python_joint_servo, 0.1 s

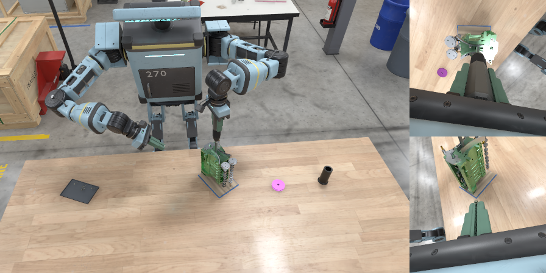R joints 78 44 -73 112 -92 45 -23, 454 -36 225, 13 78 -61, 99 -17 0, 2. L joints 117 41 -86 101 -81 99 -9, 474 196 349, 0 0 -100, -94 -34 0, 31. Torso joints 477. Base. Camera 1338 77 1191, -69 6 -72, 9 100 0
right.servo_j([1.369, 0.766, -1.277, 1.957, -1.611, 0.778, -0.398])
right.gripper.move(0.002)
left.servo_j([2.038, 0.715, -1.502, 1.770, -1.409, 1.725, -0.150])
left.gripper.move(0.031)
torso.move(0.477)
base.move(0.000, 0.000, 0.000)

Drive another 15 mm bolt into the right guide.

right.servo_j([1.369, 0.766, -1.278, 1.955, -1.610, 0.778, -0.400])
right.gripper.move(0.000)
left.servo_j([2.027, 0.717, -1.502, 1.771, -1.414, 1.718, -0.153])
left.gripper.move(0.000)
